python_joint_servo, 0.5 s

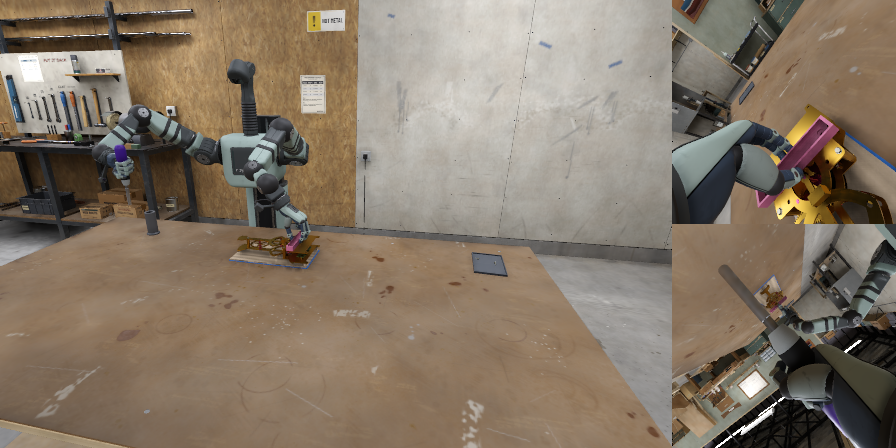R joints 144 39 -14 88 -71 -22 -139, 584 -275 275, 93 34 -11, -35 93 -9, 0, tips 29 53 87, 17 30 59, 5 30 58, -8 27 53. L joints 120 4 16 71 64 -28 45, 581 326 69, 0 0 -100, -10 -99 0, 17, tips 12 -24 104, 20 -54 106, 5 -54 105, -8 -36 47. Torso joints 599. Base. Camera 1673 609 526, -93 -13 -34, -14 99 0
right.servo_j([2.517, 0.681, -0.244, 1.530, -1.241, -0.390, -2.426])
right.gripper.move(0.000)
right.move_thumb(0.029, 0.053, 0.087)
right.move_index(0.017, 0.030, 0.059)
right.move_middle(0.005, 0.030, 0.058)
right.move_ring(-0.008, 0.027, 0.053)
left.servo_j([2.102, 0.071, 0.280, 1.234, 1.112, -0.484, 0.791])
left.gripper.move(0.017)
left.move_thumb(0.012, -0.024, 0.104)
left.move_index(0.020, -0.054, 0.106)
left.move_middle(0.005, -0.054, 0.105)
left.move_ring(-0.008, -0.036, 0.047)
torso.move(0.599)
base.move(0.000, 0.000, 0.000)

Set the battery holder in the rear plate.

right.servo_j([2.521, 0.680, -0.246, 1.528, -1.240, -0.394, -2.419])
right.move_thumb(0.029, 0.055, 0.086)
right.move_index(0.019, 0.037, 0.047)
right.move_middle(0.005, 0.038, 0.047)
right.move_ring(-0.008, 0.037, 0.046)
left.servo_j([2.110, 0.053, 0.252, 1.247, 1.080, -0.505, 0.814])
left.gripper.move(0.002)
left.move_thumb(0.014, -0.038, 0.100)
left.move_index(0.019, -0.048, 0.104)
left.move_middle(0.005, -0.049, 0.103)
left.move_ring(-0.008, -0.035, 0.048)
